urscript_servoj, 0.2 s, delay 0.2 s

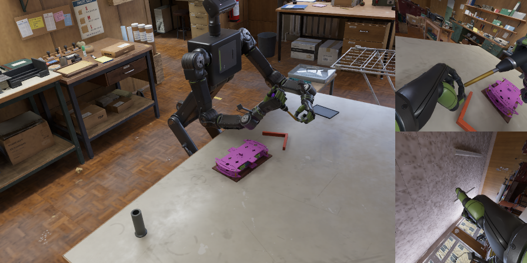R joints 10 0 7 99 130 -47 -5, 490 -136 1081, 0 78 62, 92 -24 30, 0, tips 66 95 80, 22 42 74, 5 40 73, -12 38 72, -28 41 73. L joints 38 8 -30 69 78 -53 8, 558 -68 870, -28 -82 -50, -93 36 -8, 0, tips 19 -40 106, 20 -53 107, 6 -45 63, -10 -43 56, -22 -42 51. Torso joints 392. Base. Camera 1198 -1470 1759, -59 62 -52, 76 64 -9
servoj([0.1816, 0.0015, 0.1155, 1.7261, 2.2719, -0.8184, -0.0821]) # right
rq_move(255) # right
set_thumb([0.066, 0.095, 0.080]) # right
set_index([0.022, 0.042, 0.074]) # right
set_middle([0.005, 0.040, 0.073]) # right
set_ring([-0.012, 0.038, 0.072]) # right
set_little([-0.028, 0.041, 0.073]) # right
servoj([0.6696, 0.1346, -0.5232, 1.2090, 1.3696, -0.9249, 0.1479]) # left
rq_move(255) # left
set_thumb([0.019, -0.040, 0.106]) # left
set_index([0.020, -0.053, 0.107]) # left
set_middle([0.006, -0.045, 0.063]) # left
set_ring([-0.010, -0.043, 0.056]) # left
set_little([-0.022, -0.042, 0.051]) # left
set_torso([0.392])
set_base([0.000, 0.000, 0.0000])

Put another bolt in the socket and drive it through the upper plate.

servoj([0.1826, -0.0005, 0.1154, 1.7236, 2.2725, -0.8211, -0.0856]) # right
set_thumb([0.065, 0.096, 0.079]) # right
set_index([0.022, 0.043, 0.069]) # right
set_middle([0.005, 0.042, 0.068]) # right
set_ring([-0.012, 0.039, 0.068]) # right
set_little([-0.028, 0.041, 0.071]) # right
servoj([0.6866, 0.1329, -0.5270, 1.1930, 1.3781, -0.9477, 0.1508]) # left
set_thumb([0.020, -0.045, 0.103]) # left
set_index([0.020, -0.048, 0.105]) # left
set_middle([0.006, -0.044, 0.063]) # left
set_little([-0.021, -0.042, 0.051]) # left
set_base([0.000, 0.000, 0.0001])
